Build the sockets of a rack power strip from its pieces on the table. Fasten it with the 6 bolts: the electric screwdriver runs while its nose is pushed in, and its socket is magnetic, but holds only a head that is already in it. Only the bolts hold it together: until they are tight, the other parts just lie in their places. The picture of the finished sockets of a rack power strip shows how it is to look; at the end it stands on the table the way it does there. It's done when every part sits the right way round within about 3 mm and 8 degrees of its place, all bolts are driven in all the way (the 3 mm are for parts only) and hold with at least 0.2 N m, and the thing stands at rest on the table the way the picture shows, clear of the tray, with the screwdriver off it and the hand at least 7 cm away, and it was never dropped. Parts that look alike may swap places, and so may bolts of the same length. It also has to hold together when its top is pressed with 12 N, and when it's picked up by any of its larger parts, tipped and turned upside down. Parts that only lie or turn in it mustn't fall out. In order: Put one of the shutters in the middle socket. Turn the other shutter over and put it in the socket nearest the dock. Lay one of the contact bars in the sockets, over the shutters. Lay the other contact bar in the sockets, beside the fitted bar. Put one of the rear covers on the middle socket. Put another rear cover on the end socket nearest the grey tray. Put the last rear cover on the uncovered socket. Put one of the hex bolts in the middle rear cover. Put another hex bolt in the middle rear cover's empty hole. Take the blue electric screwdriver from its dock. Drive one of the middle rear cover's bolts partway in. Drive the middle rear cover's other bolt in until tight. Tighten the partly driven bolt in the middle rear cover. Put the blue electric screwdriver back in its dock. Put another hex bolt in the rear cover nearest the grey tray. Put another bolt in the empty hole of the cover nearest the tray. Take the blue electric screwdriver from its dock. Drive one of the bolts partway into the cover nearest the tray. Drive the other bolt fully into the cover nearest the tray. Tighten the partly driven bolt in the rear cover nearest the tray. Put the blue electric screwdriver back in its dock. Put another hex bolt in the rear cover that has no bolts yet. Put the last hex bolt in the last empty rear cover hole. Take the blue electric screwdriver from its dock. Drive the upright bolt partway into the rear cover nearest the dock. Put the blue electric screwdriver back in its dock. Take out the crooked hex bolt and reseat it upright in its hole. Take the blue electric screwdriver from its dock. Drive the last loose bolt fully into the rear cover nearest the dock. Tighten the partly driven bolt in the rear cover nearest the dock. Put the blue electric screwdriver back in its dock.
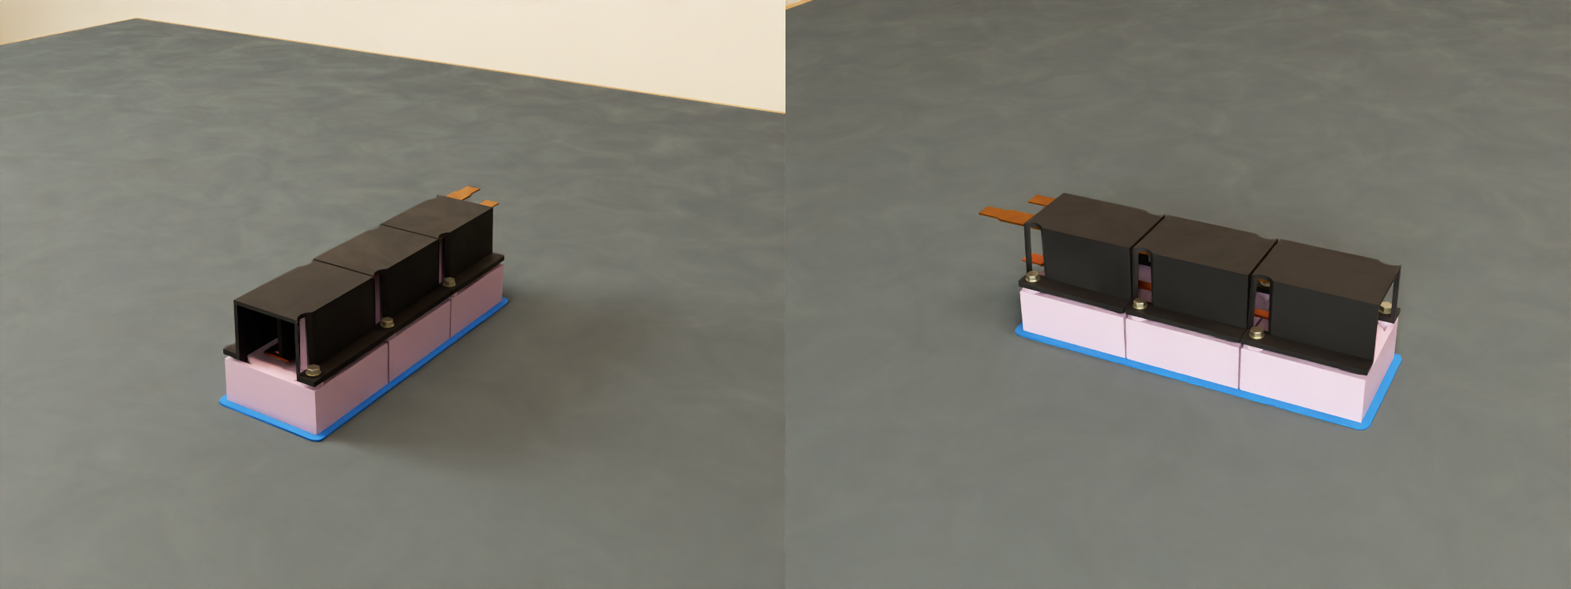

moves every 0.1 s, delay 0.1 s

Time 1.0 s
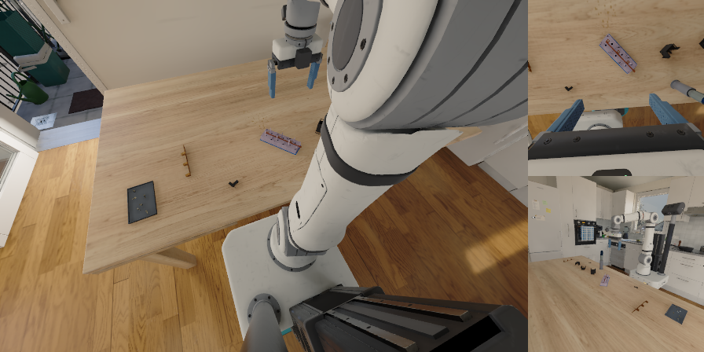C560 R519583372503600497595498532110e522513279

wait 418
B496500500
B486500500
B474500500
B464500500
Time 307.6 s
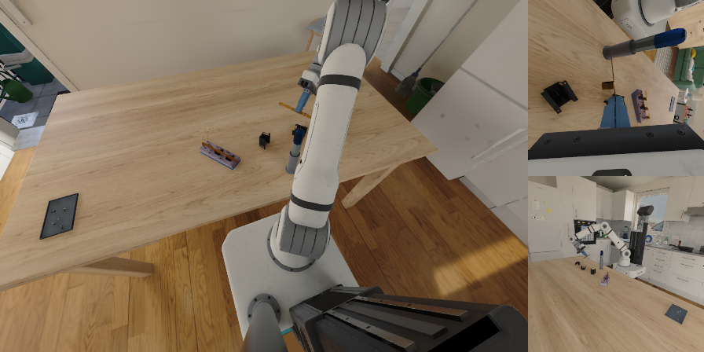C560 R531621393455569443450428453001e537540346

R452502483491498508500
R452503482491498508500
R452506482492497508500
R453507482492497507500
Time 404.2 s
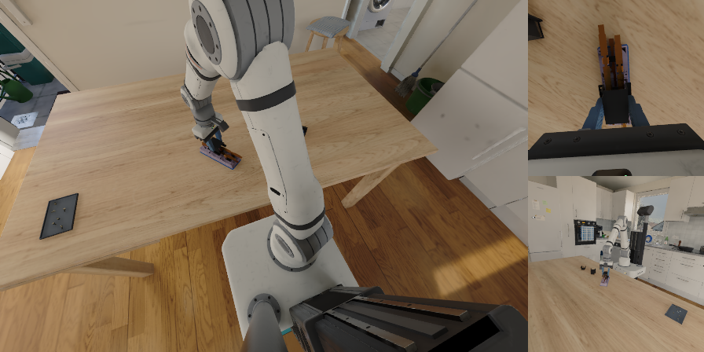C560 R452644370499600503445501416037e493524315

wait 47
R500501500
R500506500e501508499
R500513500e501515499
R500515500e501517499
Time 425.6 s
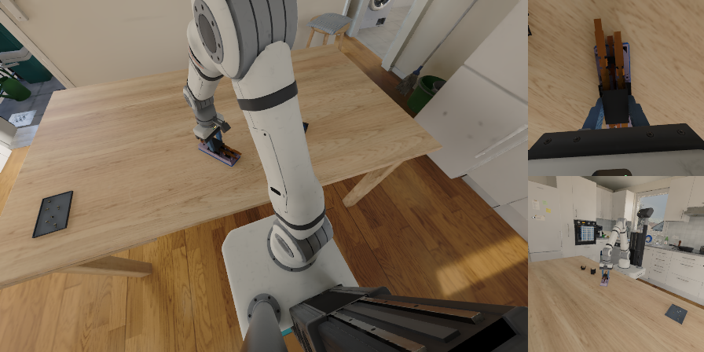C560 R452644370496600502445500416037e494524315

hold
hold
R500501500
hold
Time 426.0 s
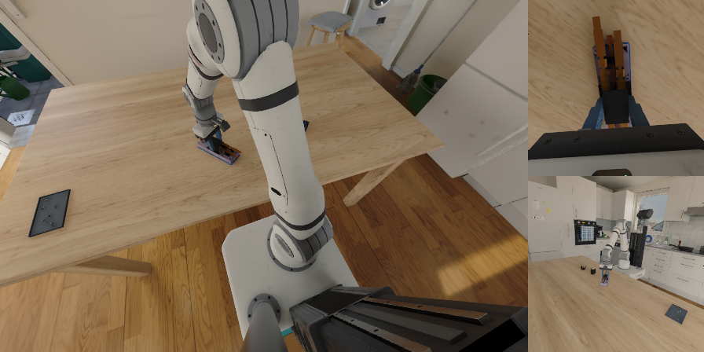C560 R452643370496600502445500416037e494524315

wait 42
R501500499
hold
hold
hold
hold
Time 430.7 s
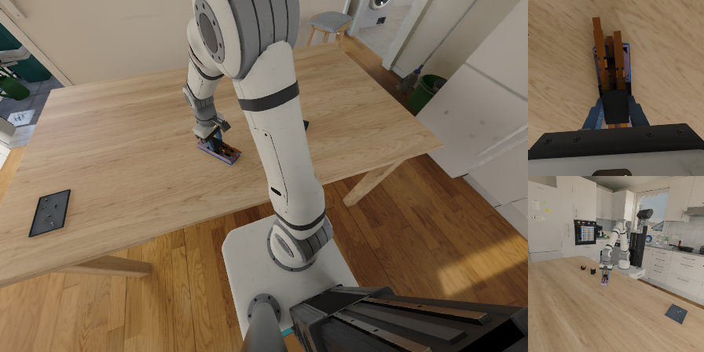C560 R453643370496600502445500416037e494524315

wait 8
R500500500500500500514
R500500500500500500511
hold
hold
hold
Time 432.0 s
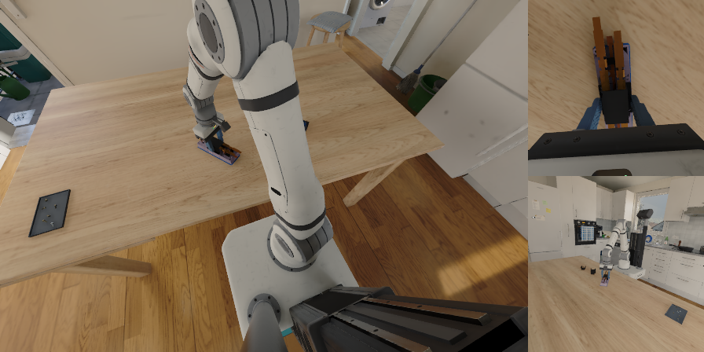C560 R453643370496600502445500416048e494524315

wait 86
R500498500
R500494500
R499489500
R500484499
R501480500499500499500
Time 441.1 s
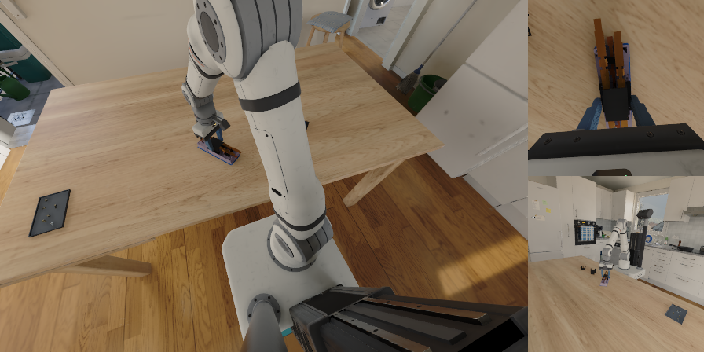C560 R453641370496600503445500416048e495523314

R504478502499500498500
R510482506497500494500
R517488508494499489506
R524496512490499484500
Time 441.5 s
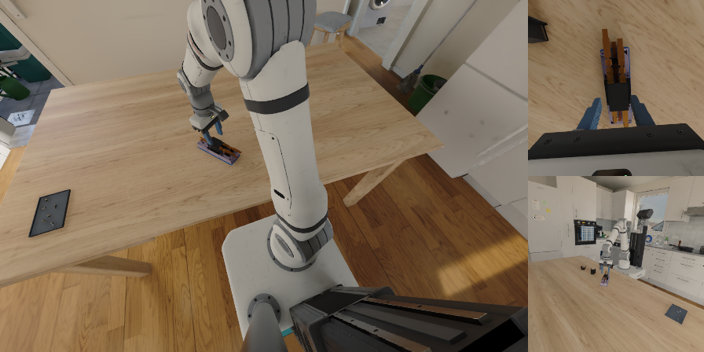C560 R454632371500600501445500416048e497521311

R531502515488499481500
R535507517487499478500
R537508517487499477500
R536507516487499477500
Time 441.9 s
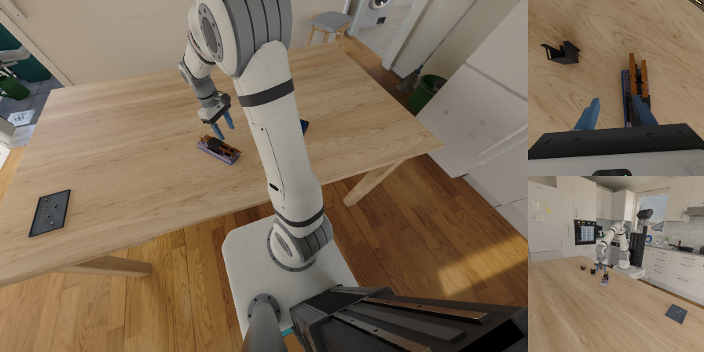C560 R467632377526595485447501415054e492528322

R536506517487499477500
R535507517487499477500
R534506517487499477500
R531504515488499479500
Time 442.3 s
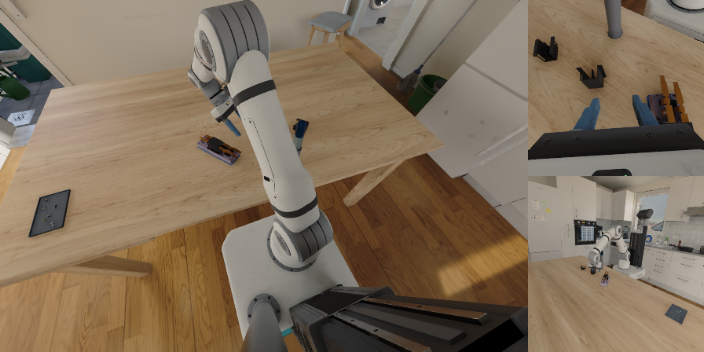C560 R481635385555577468448502415054e487540338

R526503513490499482500
R519503510493499487500
R512502506496499492500
R506501502498499496500
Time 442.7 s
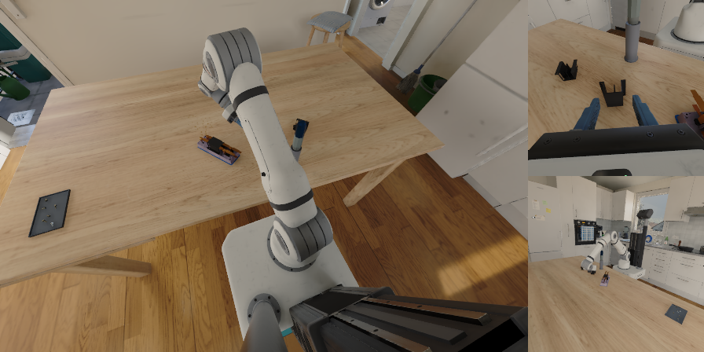C560 R492636390573555459449502414054e484552349

hold
hold
hold
hold
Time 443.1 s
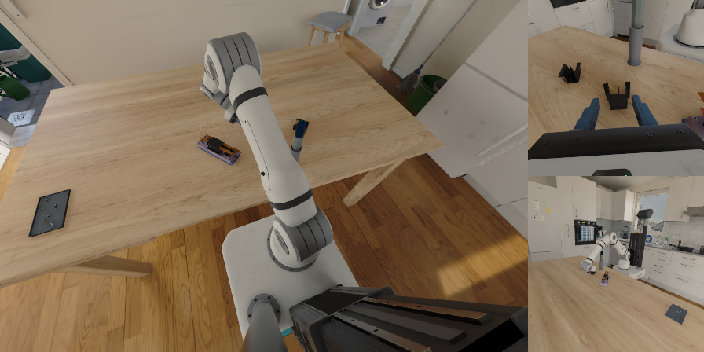C560 R493637391575552458450502413054e484554350

hold
hold
R500499500
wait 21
R501501499
R502503498
R505506496
R508510494499501499500
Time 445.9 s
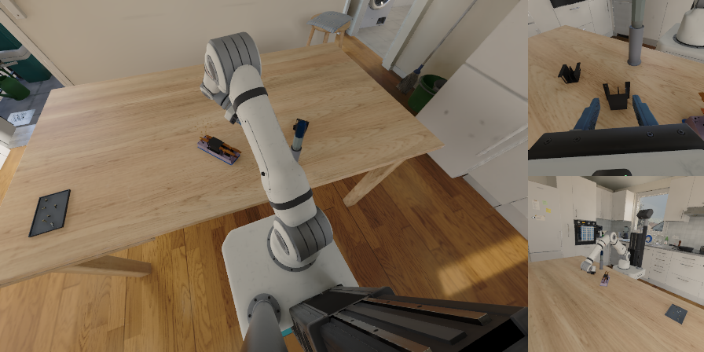C560 R494637391575552458450502413054e484554350

R510511492
R510511492
R509509493
R508508496
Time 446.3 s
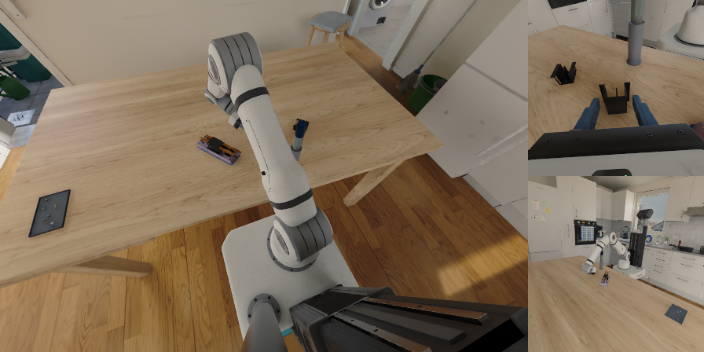C560 R498641388575550457449502414054e485554351

R507506498
R505504498
hold
R501501499
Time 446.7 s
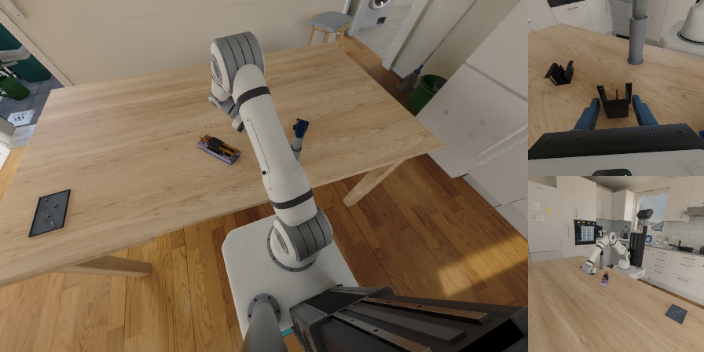C560 R500644387575551457449502414054e486554351

R500500500500500500495
R500500500
hold
R500500500500500500495
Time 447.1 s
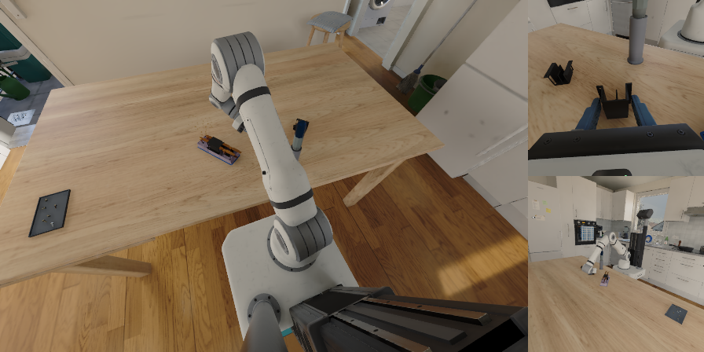C560 R501645386575551457449502414049e486554351

hold
R500500500500500500495
hold
R500500500500500500495
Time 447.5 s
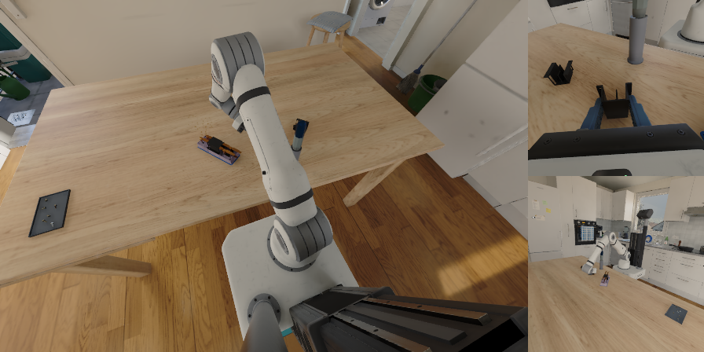C560 R500645386575551457449502414041e486554351

hold
R500499500500500500495
hold
R500500500500500500495
hold
R500500500500500500504
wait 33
R500498499
R500496499
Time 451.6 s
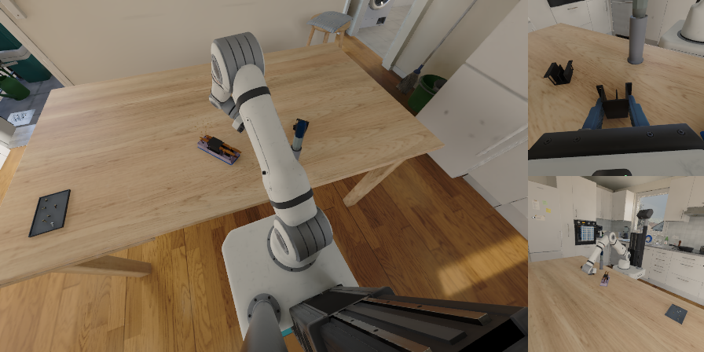C560 R500645386575551457449502414037e486554351

R500492499500499500500
R499488500499498501500
R495483500496495503500
R491480500492491505500
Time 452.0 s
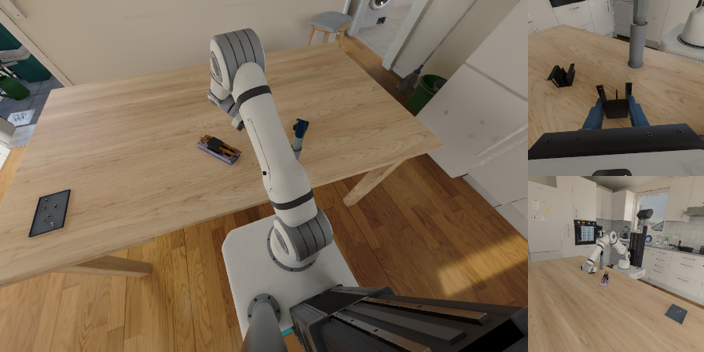C560 R500641386575551458451500413037e486552350

R487479500488487506500
R483480499485483508500
R480481499483481509500
R480484499482481510500
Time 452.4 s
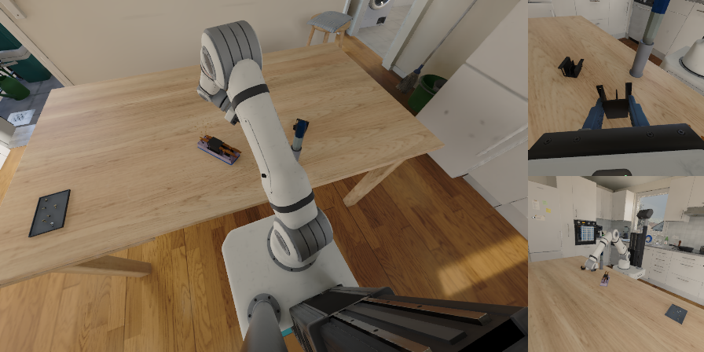C560 R494632386578552465472479406037e484548344

R480486500482481510500
R479487500482480510500
R479487499483480510500
R480489499483481511500
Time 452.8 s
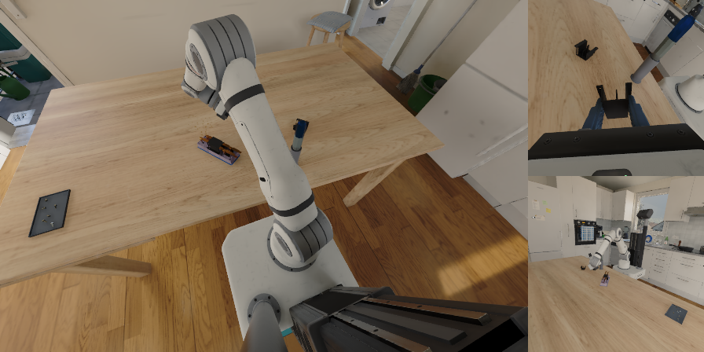C560 R485626387579555474504453412037e481544338

R480490499482481511500
R479491499482481510500
R478492499483480510500
R478493500483480510500
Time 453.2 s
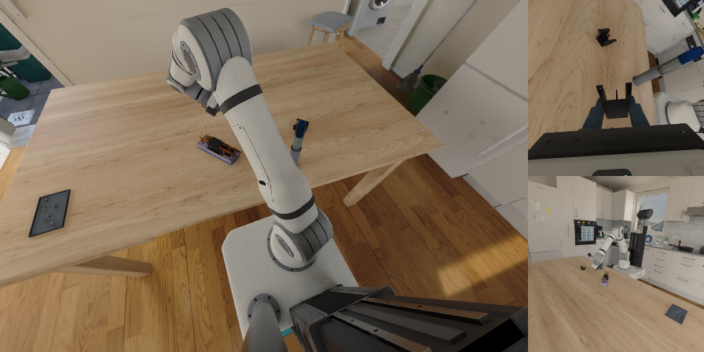C560 R476623387577561481535435432037e480540333

R479494499482480510500
R480497499482481510500
R479498499482481511500
R478497498483481511500
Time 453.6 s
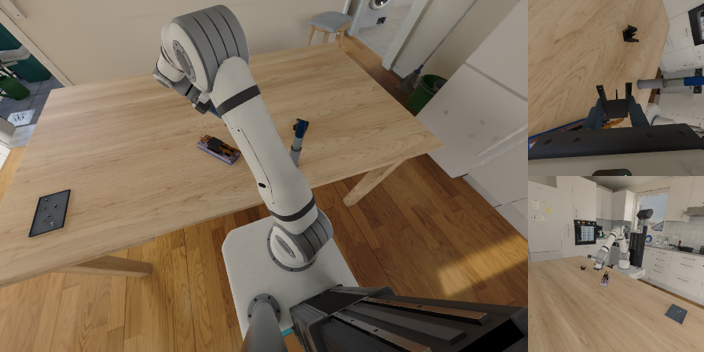C560 R467621387572568486561429465037e479538329

R478498498483480510500
R478500499483480510500
R478502499482480510500
R479502498482481511500
